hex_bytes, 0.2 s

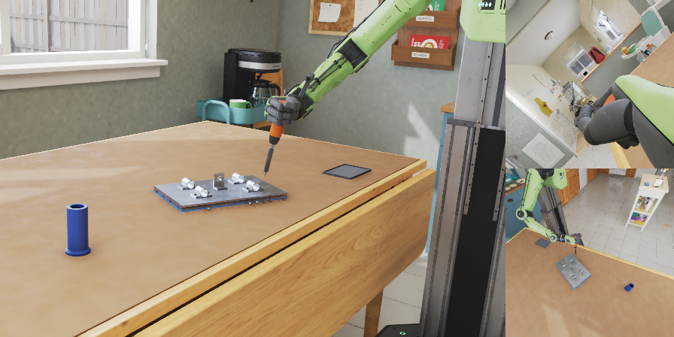R 109 227 1386, 35 13 -93, -92 -12 -37, 0, tips 35 64 102, 20 38 68, 5 37 67, -9 34 61. Base. Camera 466, 1 25 97, 100 -5 0

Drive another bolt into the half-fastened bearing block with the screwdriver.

8017AC6F38BE8FE8A3FFF800800800800800800800800800800800800800800800
